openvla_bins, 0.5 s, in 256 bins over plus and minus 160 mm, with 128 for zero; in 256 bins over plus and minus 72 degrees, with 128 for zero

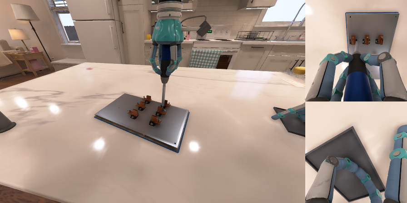R 531 76 355, 0 83 56, -25 55 -80, 0, tips 0 -5 110, 90 0 114, 0 6 110, -89 0 114. L 41 -99 325, 1 84 55, 33 52 -79, 23, tips 0 20 121, 17 0 121, 0 -17 121, -20 0 122. Base. Camera 262, 0 -83 -56

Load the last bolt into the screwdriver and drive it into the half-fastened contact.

129 126 127 128 128 128 0 128 128 128 126 128 129 128 128 128 128 128 128 128 130 129 128 128 128 18 128 128 128 128 128 128 128 127 128 128 128 128 128 128 128
